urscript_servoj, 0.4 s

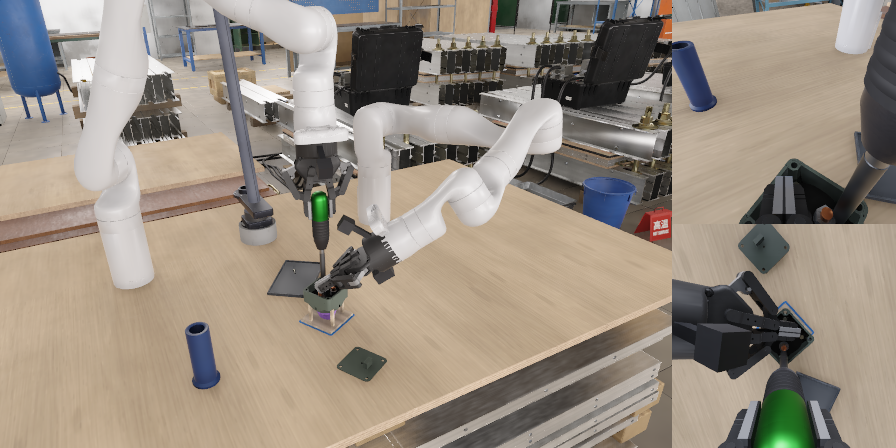R joints 48 26 3 85 -1 68 -59, 397 12 239, 1 0 -100, -26 -97 0, 32. L joints -26 86 -78 94 30 49 77, 439 3 95, -36 -76 -54, -90 44 -1, 0. Camera 1184 -330 605, -82 39 -43, 45 89 -3
servoj([0.8326, 0.4601, 0.0586, 1.4862, -0.0213, 1.1947, -1.0379]) # right
rq_move(159) # right
servoj([-0.4465, 1.4990, -1.3602, 1.6366, 0.5193, 0.8505, 1.3479]) # left
rq_move(255) # left

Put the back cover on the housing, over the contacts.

servoj([0.8318, 0.4606, 0.0588, 1.4853, -0.0215, 1.1991, -1.0375]) # right
rq_move(254) # right
servoj([-0.4444, 1.5004, -1.3541, 1.6366, 0.5241, 0.8467, 1.3470]) # left
